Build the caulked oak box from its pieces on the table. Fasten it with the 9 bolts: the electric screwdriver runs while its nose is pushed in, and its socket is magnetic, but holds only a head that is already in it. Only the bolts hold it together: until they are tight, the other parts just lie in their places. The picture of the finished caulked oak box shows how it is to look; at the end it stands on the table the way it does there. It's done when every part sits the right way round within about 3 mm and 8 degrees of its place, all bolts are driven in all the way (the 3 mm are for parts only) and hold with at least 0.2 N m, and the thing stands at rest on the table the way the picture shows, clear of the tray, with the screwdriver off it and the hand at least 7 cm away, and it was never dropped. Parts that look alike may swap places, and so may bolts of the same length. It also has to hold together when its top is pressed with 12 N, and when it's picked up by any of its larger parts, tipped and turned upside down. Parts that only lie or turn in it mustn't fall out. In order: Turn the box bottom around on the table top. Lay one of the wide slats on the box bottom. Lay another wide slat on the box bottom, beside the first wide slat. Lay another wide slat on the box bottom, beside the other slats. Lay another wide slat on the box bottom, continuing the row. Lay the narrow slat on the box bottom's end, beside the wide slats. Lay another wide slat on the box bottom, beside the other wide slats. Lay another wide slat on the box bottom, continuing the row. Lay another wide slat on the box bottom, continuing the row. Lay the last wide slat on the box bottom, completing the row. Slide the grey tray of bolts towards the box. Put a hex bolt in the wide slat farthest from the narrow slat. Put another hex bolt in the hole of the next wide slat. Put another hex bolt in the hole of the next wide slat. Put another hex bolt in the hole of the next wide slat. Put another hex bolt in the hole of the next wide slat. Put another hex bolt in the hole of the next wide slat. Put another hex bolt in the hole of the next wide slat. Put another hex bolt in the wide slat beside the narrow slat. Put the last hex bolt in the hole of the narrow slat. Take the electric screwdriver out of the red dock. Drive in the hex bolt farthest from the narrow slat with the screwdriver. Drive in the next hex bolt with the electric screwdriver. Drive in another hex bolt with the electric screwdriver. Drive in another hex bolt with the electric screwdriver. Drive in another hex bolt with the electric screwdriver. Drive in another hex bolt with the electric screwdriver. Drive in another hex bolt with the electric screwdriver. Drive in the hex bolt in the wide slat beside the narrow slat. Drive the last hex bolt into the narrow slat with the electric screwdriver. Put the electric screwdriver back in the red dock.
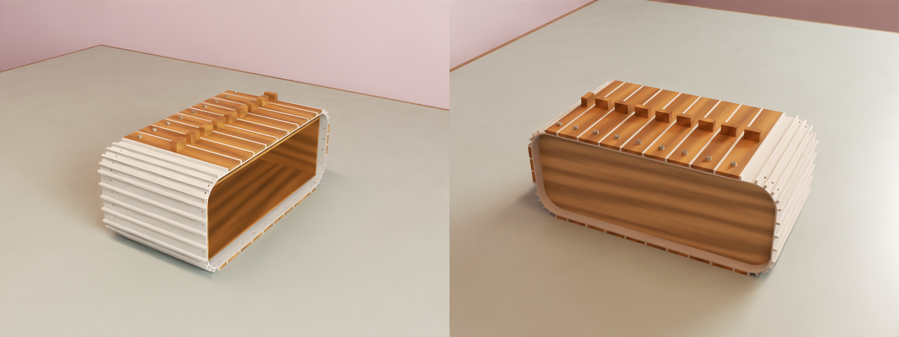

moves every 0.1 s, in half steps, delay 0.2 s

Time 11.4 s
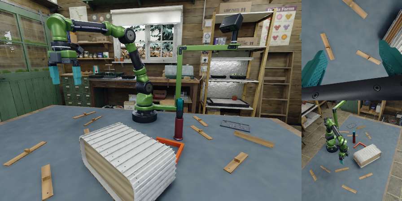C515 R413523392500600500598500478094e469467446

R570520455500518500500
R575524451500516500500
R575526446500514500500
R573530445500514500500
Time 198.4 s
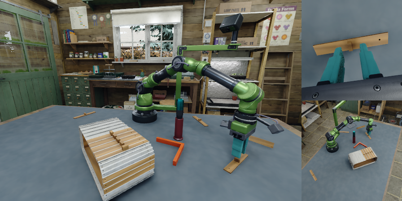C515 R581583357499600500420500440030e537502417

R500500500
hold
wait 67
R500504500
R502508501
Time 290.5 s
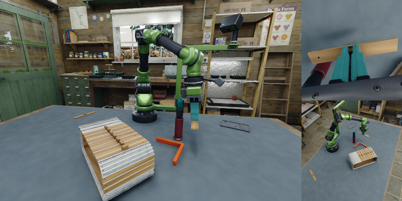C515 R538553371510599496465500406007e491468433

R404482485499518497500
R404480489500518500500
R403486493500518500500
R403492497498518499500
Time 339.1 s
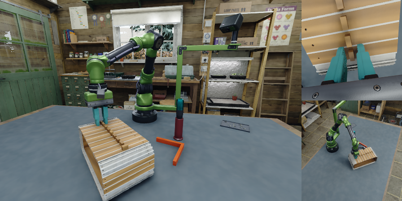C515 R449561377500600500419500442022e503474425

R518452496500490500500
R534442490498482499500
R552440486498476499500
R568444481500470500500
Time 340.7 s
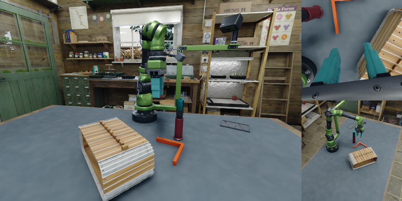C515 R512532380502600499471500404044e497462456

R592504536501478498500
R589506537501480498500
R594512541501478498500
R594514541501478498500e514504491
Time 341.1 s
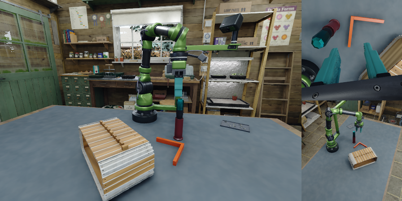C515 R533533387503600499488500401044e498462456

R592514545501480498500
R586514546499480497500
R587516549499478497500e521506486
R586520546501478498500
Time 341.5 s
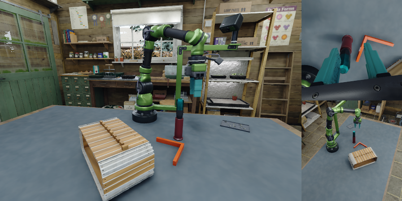C515 R553536397504600500504500400044e502462455

R584526547501478498500e528510476
R584532554501476498500
R578534558501476498500e532514473
R574536562501476498500
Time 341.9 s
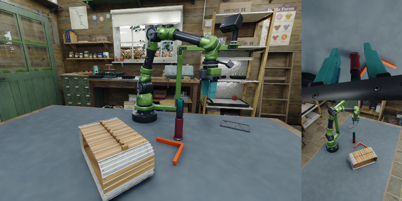C515 R572541408505600501521500402044e509465450

R568540560499474497500e534518473
R567546561499472497500e535524466
R561552556501472498500e541530463
R559558552501470498500e544534462
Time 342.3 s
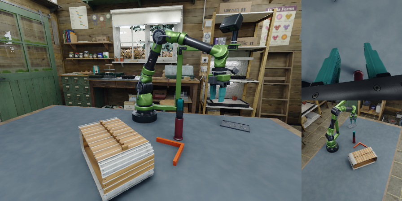C515 R589550422505600502540500409044e517469443

R554564552502468496500e545540460
R550568552502466496500e547546461
R540570545501464498500e546550463
R530572538501464498500
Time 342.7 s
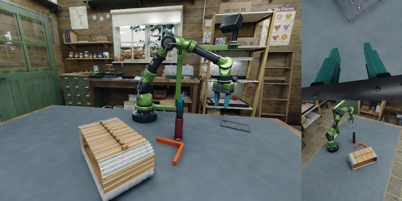C515 R601563434505600504561500421044e528479434

R519566528501468498500e532542476
R513552518501474498500
R507534508501484498500e514528480
R502520505
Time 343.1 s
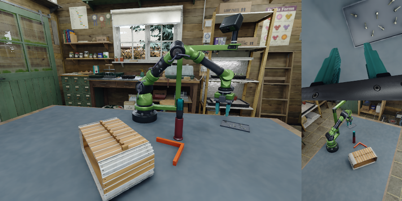C515 R607578441505600506579500439044e536488429

R499510502500498500500
R500504500
hold
hold
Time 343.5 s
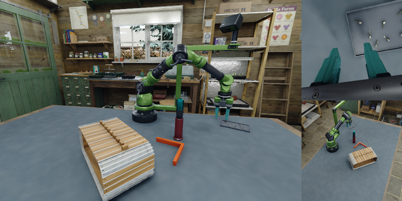C515 R608582442505600507583500444044e537490427

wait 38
R500500500500500500467
R500502500
R501506498
R501510498
R503512499500498500500
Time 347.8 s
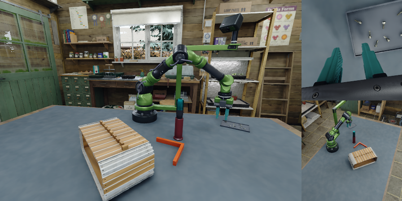C515 R608583442505600507583500444023e537491427

R502516501
R502516501
R502516501500498500500
R502516501
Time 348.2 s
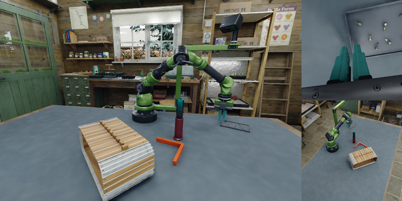C515 R608586442505600507583500444011e538492427

R500516500e503514490
R500514500
R501514498e502514487
R500512500
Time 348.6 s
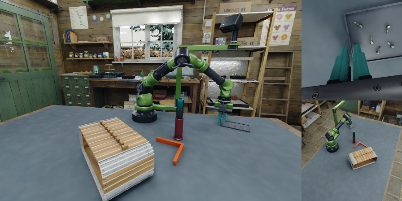C515 R609590442505600507583500445011e539495425

R500508500
R500504500
hold
R500504500500500500489
hold
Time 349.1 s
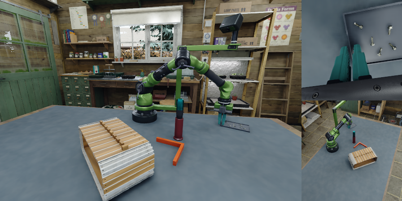C515 R609591442505600507583500445011e539496424

hold
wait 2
R501504498
hold
hold
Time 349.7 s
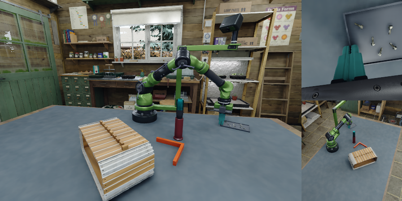C515 R609591442505600507583500445003e540496424

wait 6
R499504497
R497504496
R494504495
R489504490
R484504487
R480504486
R479504485
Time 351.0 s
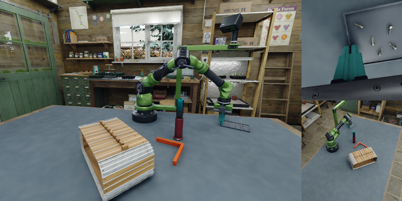C515 R608591442506600507584499446003e538495424

R475504483500504504500
R473504482
R475498483
R474500485
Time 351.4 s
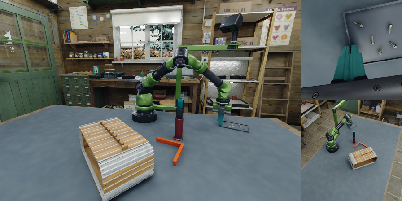C515 R605591440506599508585499447003e535494422

R476500485
R476500485
R477502484
R479502485
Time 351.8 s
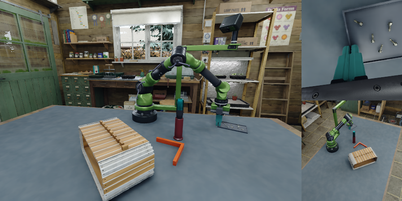C515 R601591437506600508585499447003e532493421

R477502484
R475500483
R475500483e485498490
R477502484
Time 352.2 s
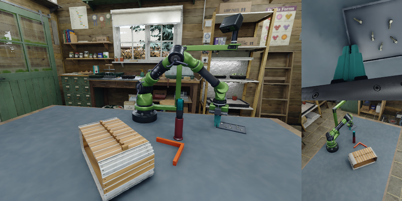C515 R598591435506599508585499447003e530491420

R479502485
R477502484
R477502484
R479500485
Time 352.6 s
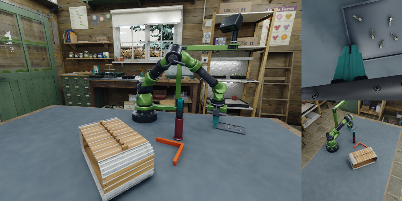C515 R594591432506600508585499447003e527491418

R479500485
R481498488
R485498490
R488496492
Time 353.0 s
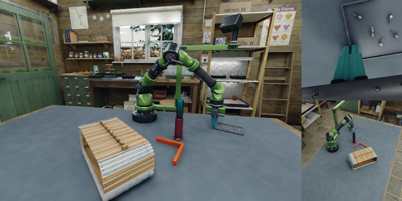C515 R591591430506600508585499447003e524490417

hold
R496496495
R497494496
hold
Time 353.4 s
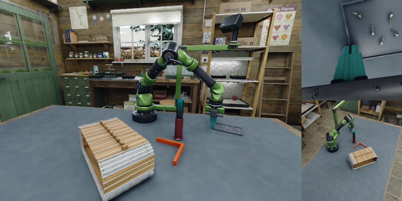C515 R590591429505600508584500446003e524489417

hold
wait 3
R499502497500504500514
R499502497500504500508
hold
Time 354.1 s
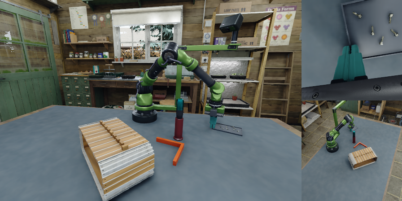C515 R590591429505600508584500446003e523489417

hold
hold
R498500499497500501500
hold
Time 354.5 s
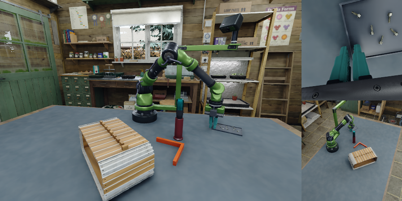C515 R590591429505600508583500445011e523489417

R498500499500500500500
hold
hold
hold
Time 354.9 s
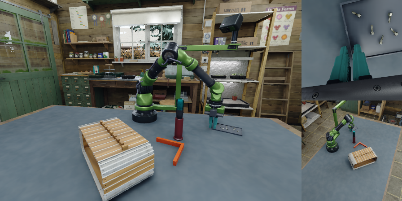C515 R590591429505600507584500445011e523489417

hold
hold
hold
hold
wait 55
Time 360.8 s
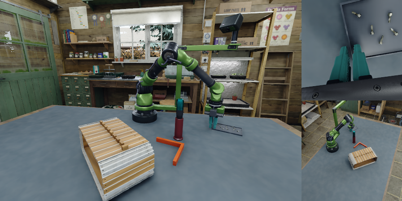C515 R590591429505600507584500445011e523489417

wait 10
R498498499
R498494499
R501486498
R505478498503500499513
R520474501506502496500
R535474502507504495500
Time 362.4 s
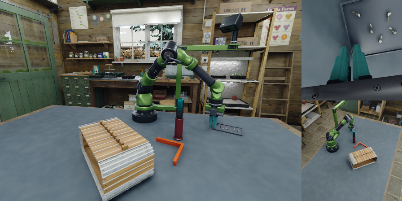C515 R590588429505600508584500445011e522488417

R555482506511502492500
R571492510514504491500
R570500509514504489500
R557506507514504491500e523542482
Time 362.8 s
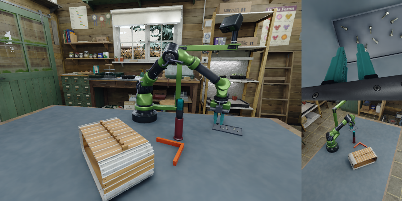C515 R602584430511598516582500443024e526492416

R538508504508502493500
R521506502505502494500
R511502501
hold
